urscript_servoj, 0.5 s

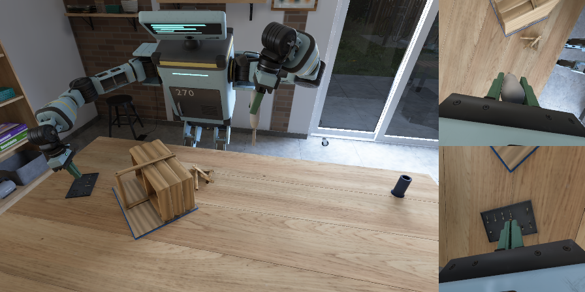R joints 102 44 -88 57 -79 83 80, 588 -377 832, -11 24 -96, 94 34 -2, 2. L joints 129 55 -73 87 109 -108 -41, 510 323 1164, 4 -26 -97, -99 -16 0, 34. Torso joints 420. Base. Camera 1213 364 1468, -82 -18 -54, -21 98 0
servoj([1.7778, 0.7751, -1.5321, 0.9883, -1.3712, 1.4429, 1.3978]) # right
rq_move(250) # right
servoj([2.2573, 0.9545, -1.2747, 1.5183, 1.9013, -1.8794, -0.7078]) # left
rq_move(177) # left
set_torso([0.420])
set_base([0.000, 0.000, 0.0000])

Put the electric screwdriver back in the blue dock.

servoj([1.7823, 0.7933, -1.6646, 1.0934, -1.5786, 1.2745, 1.5007]) # right
rq_move(244) # right
servoj([2.2598, 0.9531, -1.2733, 1.5144, 1.9042, -1.8830, -0.7088]) # left
rq_move(200) # left
